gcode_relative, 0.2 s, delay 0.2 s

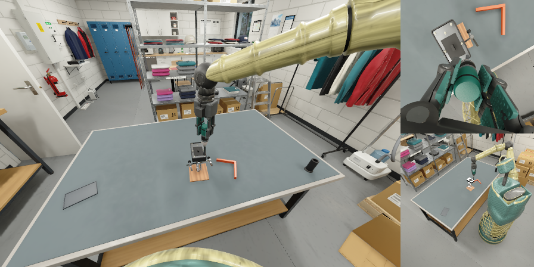R 616 91 364, 1 0 -100, -40 -92 0, 32. Base. Head 11 36. Camera 136 17 708, 79 16 -59, 20 -98 0

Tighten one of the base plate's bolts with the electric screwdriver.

G91 G1 X0.0 Y-0.1 Z-1.4 A0.0 B0.0 C0.0 S10.0
